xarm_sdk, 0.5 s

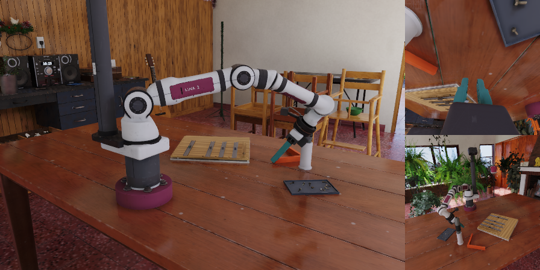R 399 -236 61, -6 58 -81, -99 -10 -1, 16. Camera -596 -710 457, 75 60 -28, 63 -78 -1
arm.set_servo_cartesian([398.5, -235.9, 61.4, -179.6, 35.7, -83.7])
arm.set_gripper_position(172)

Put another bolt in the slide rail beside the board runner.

arm.set_servo_cartesian([364.3, -344.9, 58.8, -180.0, 7.6, -68.2])
